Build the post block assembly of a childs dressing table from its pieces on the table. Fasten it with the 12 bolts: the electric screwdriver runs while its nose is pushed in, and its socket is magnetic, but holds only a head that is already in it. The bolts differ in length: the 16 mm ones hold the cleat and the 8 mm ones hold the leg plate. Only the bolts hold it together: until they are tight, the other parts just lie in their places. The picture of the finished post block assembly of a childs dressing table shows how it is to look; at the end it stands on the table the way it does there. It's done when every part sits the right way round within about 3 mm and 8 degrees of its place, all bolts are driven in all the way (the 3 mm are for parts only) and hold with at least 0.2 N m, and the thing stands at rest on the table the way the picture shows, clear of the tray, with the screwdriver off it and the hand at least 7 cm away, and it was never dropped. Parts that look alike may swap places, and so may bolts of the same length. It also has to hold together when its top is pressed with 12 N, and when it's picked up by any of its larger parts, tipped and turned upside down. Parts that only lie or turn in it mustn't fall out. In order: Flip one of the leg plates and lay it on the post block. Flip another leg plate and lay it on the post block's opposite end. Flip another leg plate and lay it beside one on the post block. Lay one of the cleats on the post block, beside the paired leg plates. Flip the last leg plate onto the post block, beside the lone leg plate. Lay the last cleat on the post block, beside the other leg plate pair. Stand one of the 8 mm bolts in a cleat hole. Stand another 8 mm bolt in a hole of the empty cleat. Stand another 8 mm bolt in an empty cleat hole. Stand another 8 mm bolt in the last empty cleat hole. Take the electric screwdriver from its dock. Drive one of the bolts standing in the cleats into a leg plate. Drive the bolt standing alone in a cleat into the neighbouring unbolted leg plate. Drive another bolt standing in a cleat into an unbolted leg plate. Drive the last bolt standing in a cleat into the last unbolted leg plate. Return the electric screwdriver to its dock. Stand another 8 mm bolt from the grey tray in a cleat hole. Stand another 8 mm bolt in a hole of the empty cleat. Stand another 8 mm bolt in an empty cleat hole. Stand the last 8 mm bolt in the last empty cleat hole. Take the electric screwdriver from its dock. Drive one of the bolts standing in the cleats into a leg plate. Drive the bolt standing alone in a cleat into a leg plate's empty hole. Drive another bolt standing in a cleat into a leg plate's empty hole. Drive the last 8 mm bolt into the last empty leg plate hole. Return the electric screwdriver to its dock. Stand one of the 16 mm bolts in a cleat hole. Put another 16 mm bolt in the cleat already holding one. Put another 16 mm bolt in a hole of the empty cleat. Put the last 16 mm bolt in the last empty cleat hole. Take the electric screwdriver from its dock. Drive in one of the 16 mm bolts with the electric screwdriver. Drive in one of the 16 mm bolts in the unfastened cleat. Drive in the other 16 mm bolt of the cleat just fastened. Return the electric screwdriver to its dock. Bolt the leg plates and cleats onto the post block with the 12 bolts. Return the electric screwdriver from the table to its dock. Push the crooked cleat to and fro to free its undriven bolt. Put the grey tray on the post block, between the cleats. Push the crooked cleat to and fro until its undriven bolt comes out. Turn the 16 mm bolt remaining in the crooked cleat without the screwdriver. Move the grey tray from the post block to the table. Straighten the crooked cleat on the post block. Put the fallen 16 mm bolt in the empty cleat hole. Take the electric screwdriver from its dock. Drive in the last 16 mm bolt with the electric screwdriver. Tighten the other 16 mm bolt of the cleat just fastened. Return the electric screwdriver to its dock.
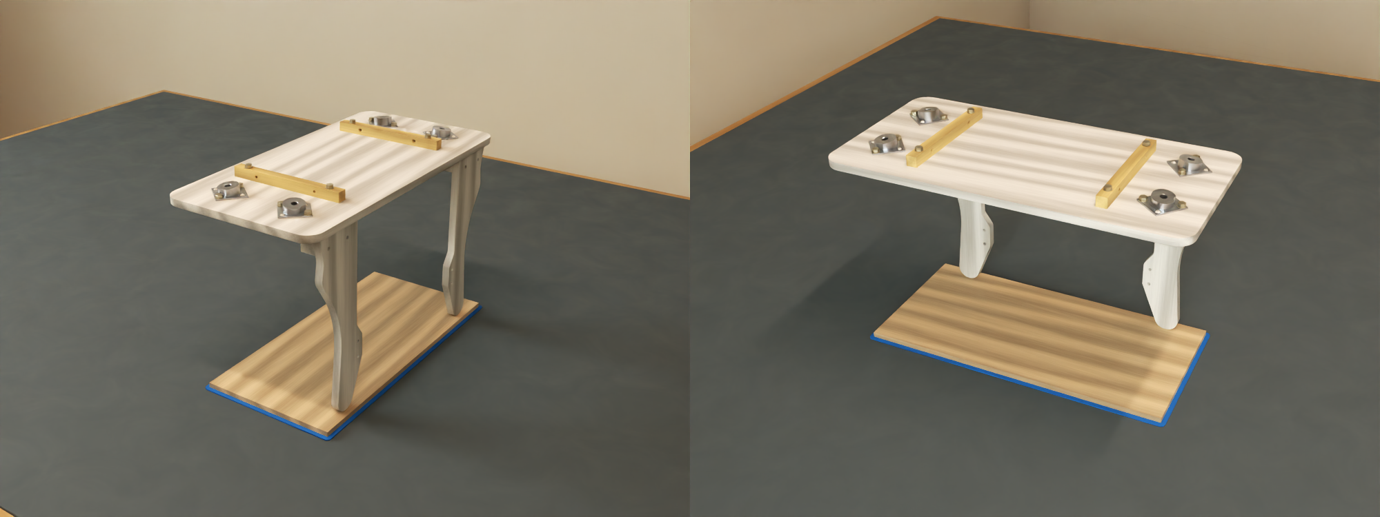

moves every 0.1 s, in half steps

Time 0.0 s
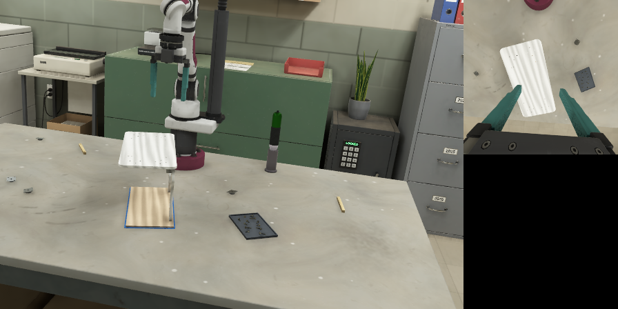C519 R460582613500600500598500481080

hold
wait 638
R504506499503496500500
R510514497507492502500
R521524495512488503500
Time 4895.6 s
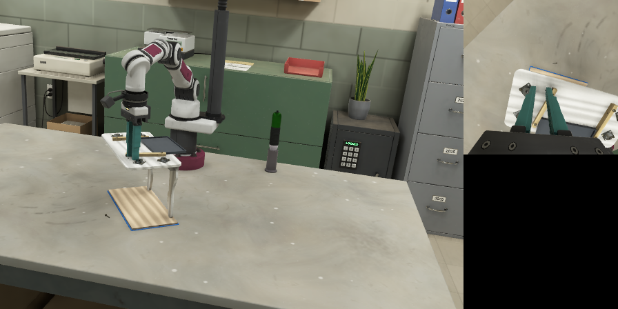C519 R442617576499600501439499579020

hold
hold
hold
hold
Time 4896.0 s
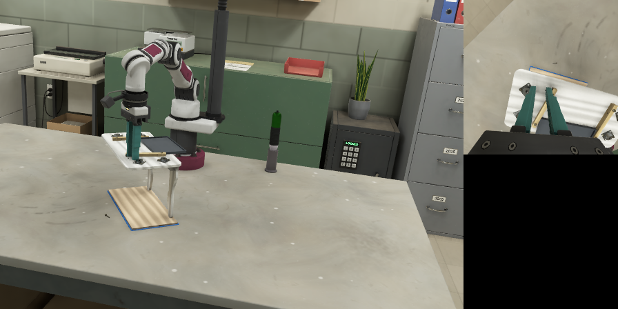C519 R442617576499600501439499579020

hold
hold
hold
hold
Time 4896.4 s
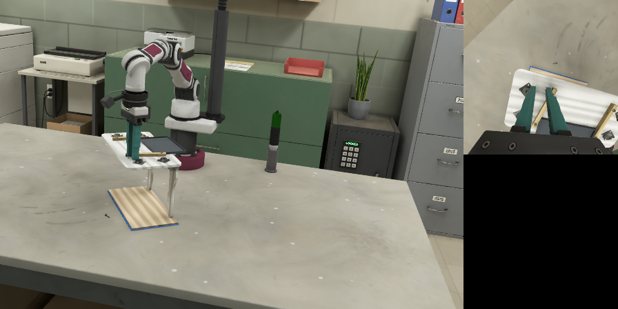C519 R442617576499600501439499579020

hold
hold
hold
hold
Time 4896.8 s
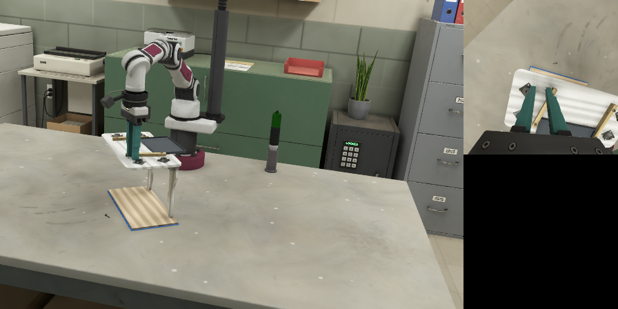C519 R442617576499600501439499579020

hold
hold
hold
hold
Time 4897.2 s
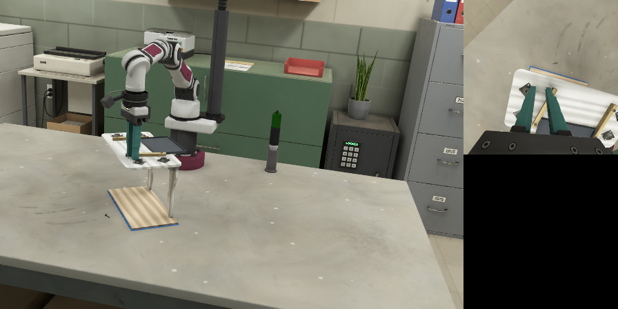C519 R442617576499600501439499579020

hold
hold
hold
hold
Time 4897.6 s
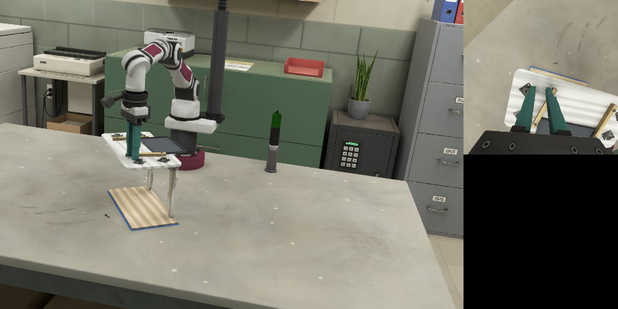C519 R442617576499600501439499579020

hold
hold
hold
hold
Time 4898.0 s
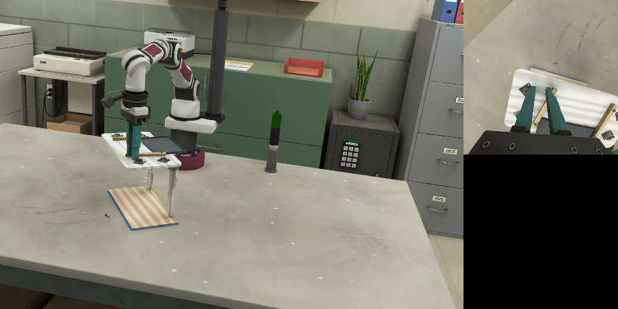C519 R442617576499600501439499579020

hold
hold
hold
hold
